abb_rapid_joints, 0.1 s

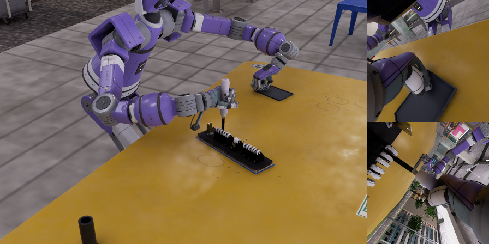R joints 70 52 -30 94 -48 48 23, 613 -159 167, 86 50 -8, -50 86 -4, 0, tips 35 65 102, 20 40 65, 5 39 65, -10 37 59. L joints 103 48 -75 67 114 -101 -115, 494 273 -1, -4 -5 -100, 69 72 -6, 0, tips 18 -41 106, 19 -54 107, 6 -45 63, -10 -43 56. Torso joints 297. Base. Camera 1275 -1522 905, -49 73 -48, 84 54 -3
T_ROB_R: MoveAbsJ [70.3,52.2,-30.5,94.4,-48.1,47.8,22.5], vmax, fine, tool0;
T_ROB_R: g_MoveTo 0.0;
T_ROB_R: Set_thumb [34.7,64.5,101.8];
T_ROB_R: Set_index [20.4,39.9,65.3];
T_ROB_R: Set_middle [5.0,39.2,65.1];
T_ROB_R: Set_ring [-9.9,36.9,58.5];
T_ROB_L: MoveAbsJ [103.4,48.0,-75.4,66.5,114.3,-101.3,-114.8], vmax, fine, tool0;
T_ROB_L: g_MoveTo 0.0;
T_ROB_L: Set_thumb [17.8,-41.2,105.7];
T_ROB_L: Set_index [18.9,-54.0,107.3];
T_ROB_L: Set_middle [6.4,-44.9,62.7];
T_ROB_L: Set_ring [-10.1,-43.0,55.6];
Set_torso [297.0];
Set_base [0.0,0.0,0.0];

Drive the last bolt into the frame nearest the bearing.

T_ROB_R: MoveAbsJ [69.6,52.1,-30.0,94.3,-47.8,48.0,21.3], vmax, fine, tool0;
T_ROB_R: Set_thumb [34.3,65.2,101.4];
T_ROB_R: Set_index [21.3,46.0,57.8];
T_ROB_R: Set_middle [4.8,47.1,60.0];
T_ROB_R: Set_ring [-10.7,44.4,53.2];
T_ROB_L: MoveAbsJ [103.3,47.9,-75.5,66.4,114.0,-101.1,-115.0], vmax, fine, tool0;
T_ROB_L: Set_thumb [17.9,-45.1,103.6];
T_ROB_L: Set_index [19.8,-50.9,104.9];
T_ROB_L: Set_middle [6.4,-44.7,62.9];
T_ROB_L: Set_ring [-10.1,-42.8,55.8];
Set_base [0.1,0.1,0.0];
